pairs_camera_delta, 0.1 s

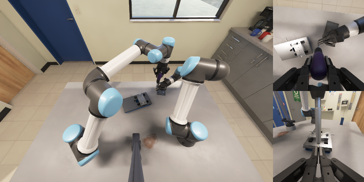R 220 -23 956, -84 52 -14, -51 -69 52, 3. L 200 -136 786, 1 60 80, 100 -8 5, 34. Camera 1616, 0 -60 -80

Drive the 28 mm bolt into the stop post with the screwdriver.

R: position x=-1 y=+0 z=-2 rotation rx=-0.1 ry=-0.1 rz=+0.1 grip=-3 | L: position x=+0 y=+0 z=+0 rotation rx=-0.5 ry=+3.0 rz=+4.0 grip=-9
